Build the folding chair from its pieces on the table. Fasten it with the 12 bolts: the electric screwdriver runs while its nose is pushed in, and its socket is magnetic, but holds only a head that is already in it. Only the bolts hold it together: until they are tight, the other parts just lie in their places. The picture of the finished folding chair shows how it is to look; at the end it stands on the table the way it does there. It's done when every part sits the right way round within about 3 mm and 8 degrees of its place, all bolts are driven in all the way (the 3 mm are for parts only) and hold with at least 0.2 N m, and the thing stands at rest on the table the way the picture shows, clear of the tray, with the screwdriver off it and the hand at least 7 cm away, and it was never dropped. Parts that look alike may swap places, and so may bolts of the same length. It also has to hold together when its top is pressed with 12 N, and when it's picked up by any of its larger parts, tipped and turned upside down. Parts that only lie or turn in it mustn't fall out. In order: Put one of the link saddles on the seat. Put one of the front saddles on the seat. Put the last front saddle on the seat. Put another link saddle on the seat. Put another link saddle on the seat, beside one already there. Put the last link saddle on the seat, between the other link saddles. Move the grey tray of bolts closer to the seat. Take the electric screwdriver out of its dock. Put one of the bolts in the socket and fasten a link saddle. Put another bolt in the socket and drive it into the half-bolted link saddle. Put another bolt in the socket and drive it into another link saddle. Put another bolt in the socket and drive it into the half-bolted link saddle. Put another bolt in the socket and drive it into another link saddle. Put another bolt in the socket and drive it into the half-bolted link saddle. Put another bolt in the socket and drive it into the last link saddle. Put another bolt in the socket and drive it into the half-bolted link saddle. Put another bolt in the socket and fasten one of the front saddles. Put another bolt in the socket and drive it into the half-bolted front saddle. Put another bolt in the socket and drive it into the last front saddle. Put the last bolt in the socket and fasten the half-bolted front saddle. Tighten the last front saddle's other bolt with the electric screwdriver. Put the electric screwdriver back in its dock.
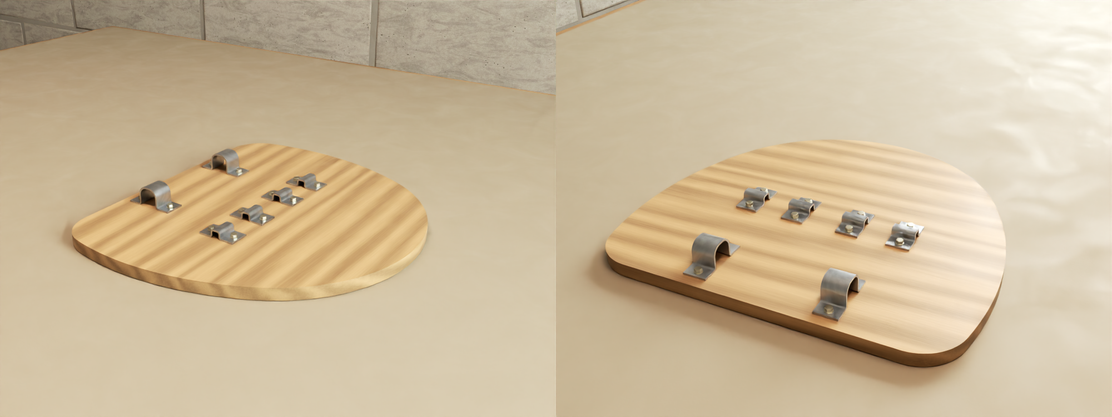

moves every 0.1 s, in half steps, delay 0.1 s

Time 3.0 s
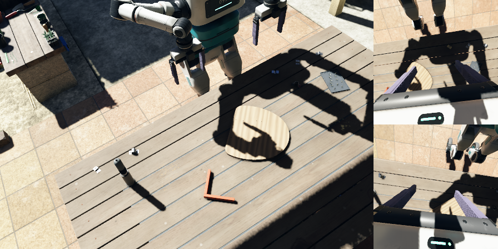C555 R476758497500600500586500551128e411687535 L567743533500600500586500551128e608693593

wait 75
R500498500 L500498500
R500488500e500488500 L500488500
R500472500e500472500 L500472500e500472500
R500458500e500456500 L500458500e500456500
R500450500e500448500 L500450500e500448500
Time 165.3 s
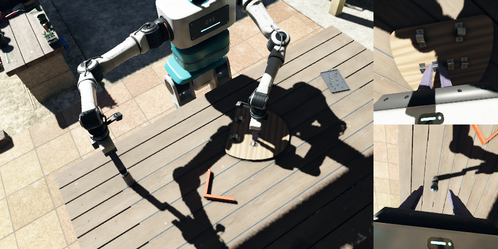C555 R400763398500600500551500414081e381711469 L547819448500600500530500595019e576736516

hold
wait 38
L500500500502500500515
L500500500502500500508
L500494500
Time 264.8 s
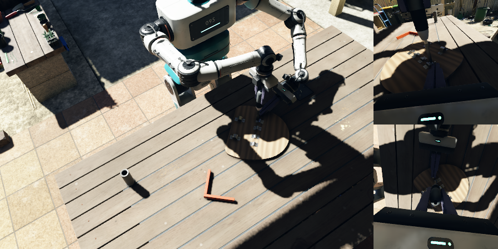C555 R554780472500600500551500414032e481711455 L556817479423545454449500586002e609755577

hold
hold
hold
hold
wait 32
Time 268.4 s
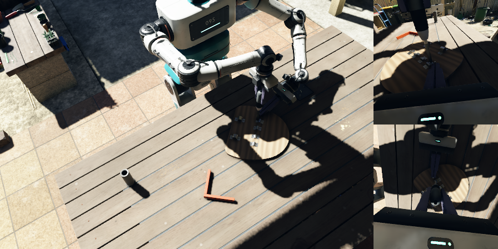C555 R554780472500600500551500414032e481711455 L556817479423545454449500586002e608755577

hold
hold
hold
hold
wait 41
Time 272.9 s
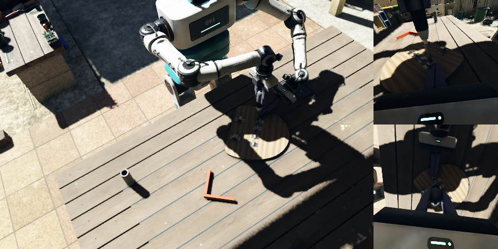C555 R554780472500600500551500414032e481711455 L556817479423545454449500586002e608755577

hold
hold
hold
hold
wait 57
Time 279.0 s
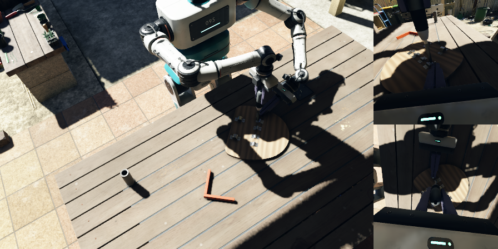C555 R554780472500600500551500414032e481711455 L556817479423545454449500586002e608755577

hold
hold
R502498498
R502496498
hold
hold
R500498500
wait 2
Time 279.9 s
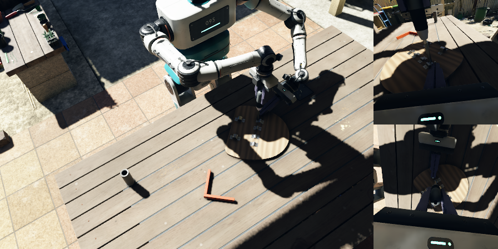C555 R554780472500600500551500414032e481711455 L556817479423544454449500586002e609755577

hold
hold
hold
hold
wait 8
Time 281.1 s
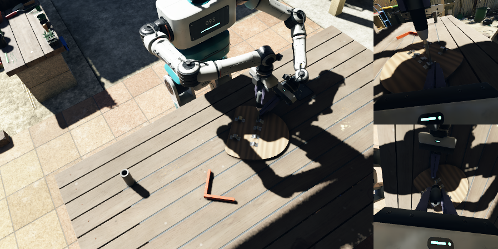C555 R554780472500600500551500414032e481711455 L556817479423544454449500586002e609755577

hold
hold
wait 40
R498498500
R496498499
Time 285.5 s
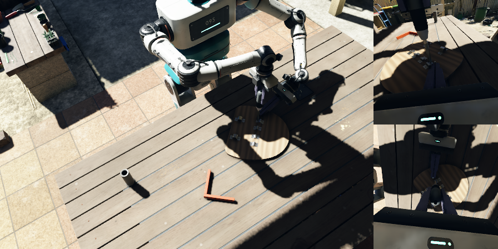C555 R554780472500600500551500414032e481711455 L556817479423544454449500586002e609755577

R496498499
R496500501
hold
R498502500
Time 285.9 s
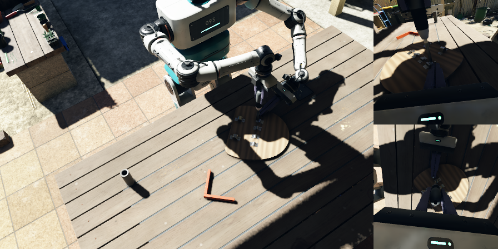C555 R553780472501600500551500414032e480711455 L556817479423544454449500586002e609755577

hold
R498504500
R500502500500500502500
hold
